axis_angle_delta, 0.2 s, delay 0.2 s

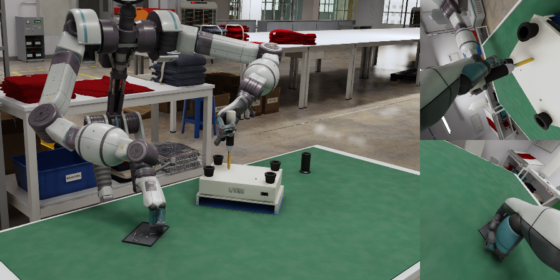R 883 -188 2, 2 7 -100, 96 -28 0, 0, tips 24 44 133, 27 72 135, 9 54 92. L 771 157 249, 86 -23 -45, 33 93 16, 0, tips 84 -118 98, 31 -55 102, 7 -54 92. Base. Camera 2296 -789 715, -84 47 -26, 48 88 3

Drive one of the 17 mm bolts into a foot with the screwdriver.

right position: 0.0 0.0 -0.2; rotation: -0.95 0.17 -0.27 0.1; gripper: 0.1; thumb: 0.0 0.8 0.0; index: 0.1 -0.7 0.0; middle: 0.0 0.0 0.0
left position: 0.1 0.1 -0.1; thumb: -0.1 0.0 0.0; index: 0.0 0.1 -0.6; middle: 0.0 -0.1 -0.6
base: 0.0 0.0 0.0
